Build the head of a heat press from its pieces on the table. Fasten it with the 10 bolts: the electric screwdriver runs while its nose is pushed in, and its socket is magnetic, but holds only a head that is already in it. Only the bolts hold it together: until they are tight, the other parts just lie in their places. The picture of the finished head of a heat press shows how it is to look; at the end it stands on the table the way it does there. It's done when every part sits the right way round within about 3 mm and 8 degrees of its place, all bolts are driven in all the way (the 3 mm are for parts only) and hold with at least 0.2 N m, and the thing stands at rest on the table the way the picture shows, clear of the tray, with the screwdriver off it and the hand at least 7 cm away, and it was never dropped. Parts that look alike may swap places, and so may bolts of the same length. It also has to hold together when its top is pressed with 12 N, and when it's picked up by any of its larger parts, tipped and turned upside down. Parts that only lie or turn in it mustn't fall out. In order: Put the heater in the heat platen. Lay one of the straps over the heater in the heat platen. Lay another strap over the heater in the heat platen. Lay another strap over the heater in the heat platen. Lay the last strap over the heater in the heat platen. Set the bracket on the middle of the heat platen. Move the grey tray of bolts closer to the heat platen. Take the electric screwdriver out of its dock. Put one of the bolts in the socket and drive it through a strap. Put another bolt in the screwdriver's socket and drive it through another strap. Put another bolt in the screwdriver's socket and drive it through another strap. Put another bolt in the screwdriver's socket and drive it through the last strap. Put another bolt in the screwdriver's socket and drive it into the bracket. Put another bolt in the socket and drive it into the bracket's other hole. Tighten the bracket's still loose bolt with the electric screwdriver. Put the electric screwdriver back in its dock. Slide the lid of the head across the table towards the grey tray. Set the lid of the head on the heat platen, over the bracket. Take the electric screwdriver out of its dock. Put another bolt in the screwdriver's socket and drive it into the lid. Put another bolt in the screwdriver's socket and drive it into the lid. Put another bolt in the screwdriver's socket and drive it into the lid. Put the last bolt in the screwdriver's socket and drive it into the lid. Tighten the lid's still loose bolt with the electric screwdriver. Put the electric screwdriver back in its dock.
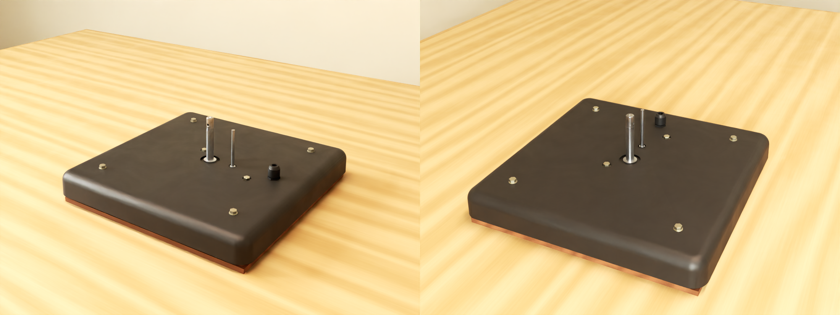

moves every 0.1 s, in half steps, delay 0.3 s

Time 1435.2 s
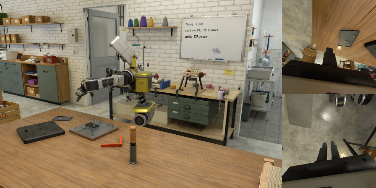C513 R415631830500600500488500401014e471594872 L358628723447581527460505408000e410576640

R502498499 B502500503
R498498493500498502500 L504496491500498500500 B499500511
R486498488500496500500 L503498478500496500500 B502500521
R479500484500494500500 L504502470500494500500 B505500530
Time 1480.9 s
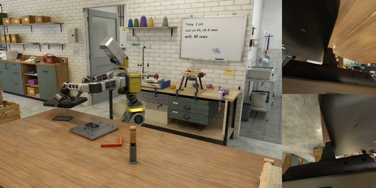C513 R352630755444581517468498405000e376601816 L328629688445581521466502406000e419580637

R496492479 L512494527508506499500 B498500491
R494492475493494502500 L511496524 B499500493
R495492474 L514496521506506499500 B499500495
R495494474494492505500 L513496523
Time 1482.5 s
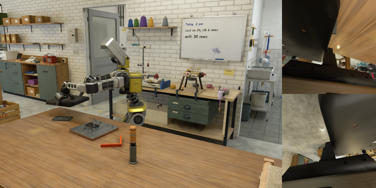C513 R355630766446581522460498408000e385601824 L326630700448581526458502409000e412581641

L512496534 B496500483
R495492485 B496500483
B496500483
B497500484
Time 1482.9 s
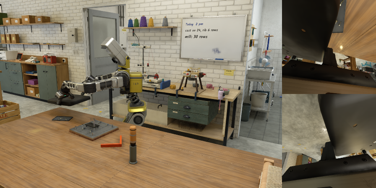C513 R358630772447581525455498411000e390601829 L325630708450581529453503412000e407581645

R495494481 B497500485
R493494480 L515496527 B497500485
B497500486
R492492480 L516494525 B497500487
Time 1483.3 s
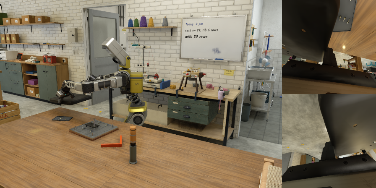C513 R361630778448581527451498413000e396601833 L325630716451581531449502414000e403581649

R491492478 L516496522 B497500489
R491492478 L516496521505506498500 B498500491
R491492478496494505500 L517496520 B499500493
R489494477 L517496519 B499500494
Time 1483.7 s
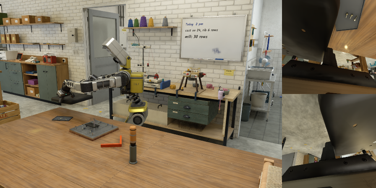C513 R363630783450581530446498416000e401601836 L324630723453581534445502417000e400581652

R490494475493494505500 L517496519507506499500 B499500496
R491492476493492506500 L517494519
R491492476 L517494519 B500500499
B499500498
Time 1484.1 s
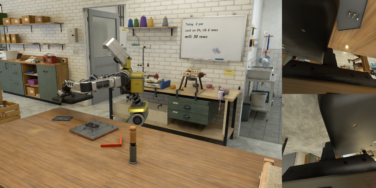C513 R364630784450581531445498416000e403601836 L325630724453581534444502417000e400581653

L515496529 B499500495
R495492487 L515494534 B499500493
R494494489 L514496537 B498500492
R494494489496498505500 L514496537 B497500490
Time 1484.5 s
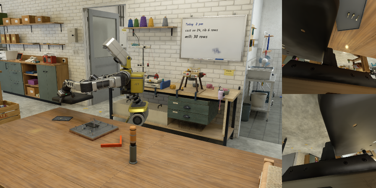C513 R364630784450581530446498416000e404601836 L325630724453581534444502417000e400581652

R494492489 L517494536505510498500 B497501488
R494492489 L517494536 B497501487
R492492488493496506500 L516496535 B497500486
R494492489 L518496535 B497499485
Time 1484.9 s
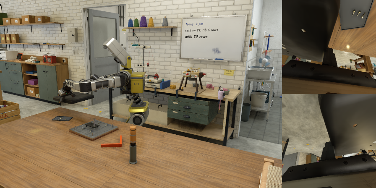C513 R367630787451581532443498418000e407601839 L325630729454581536442502419000e398581655

R494494489 L518494535508510497500 B497500484
R492494488 L518494532 B496500483
R491492484496496505500 L517496530505510498500 B496500483
R493492485 B496500483
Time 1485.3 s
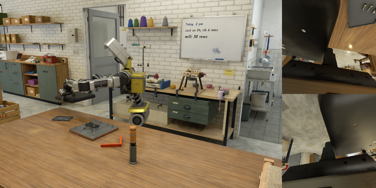C513 R370630793453581534439498421000e413602842 L325630737455581538438502422000e394581659

B497500484
R488492484 B497500484
L520494523 B497500485
R489492482 B496500486
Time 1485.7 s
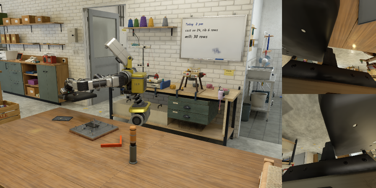C513 R374630799455581537434498425000e419602845 L326630745458581540432502426000e391582664

R489492480 L521494521507506498500 B497500487
R487492480 L522494518 B498500488
R486494482494494507500 L520496520 B498500490
R486494480 L520496518 B498500492
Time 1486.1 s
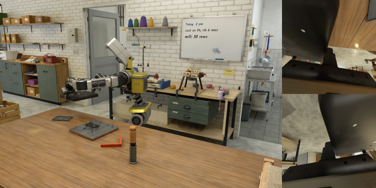C513 R378630803457581539431498428000e425602848 L328630752460581542429502430000e388582668

R487492478 L521494515505506495500 B498500494
R485492478497494505500 L521494515 B499500495
R484492480 L521496515507506497500
R487492478496492507500 L521496515507506497500
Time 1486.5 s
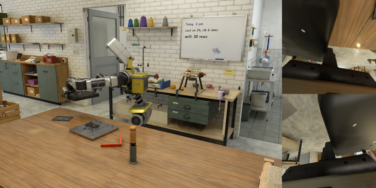C513 R380630805457581540429498430000e429602849 L329630755461581543427502431000e387582669

R486492478 L521494517 B499500498
R488492483 L522494521 B499500496
R491492488 L522494530 B499500494
R492492490 L522496531 B498500492
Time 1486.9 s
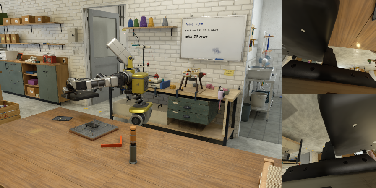C513 R380630805457581540429498429000e429602848 L329630755461581543428502431000e387582669

R492492490495498505500 L521496533505510497500 B498500491
R492492490 L524494532 B498500489
R490494490 L522494531 B497500487
R491494492497496507500 L522494533507510497500e496494511 B497500486
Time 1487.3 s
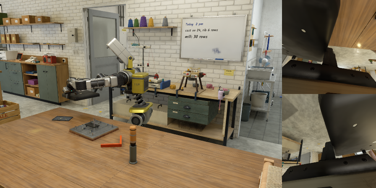C513 R382630807458581541428498430000e432602849 L329630758462581544427502432000e386582670

R492492490 L525494531 B497500485
R490494488 L524496528505510497500 B496500484
R490496488495496505500 L524498528 B496500484
R490492488 B496500484
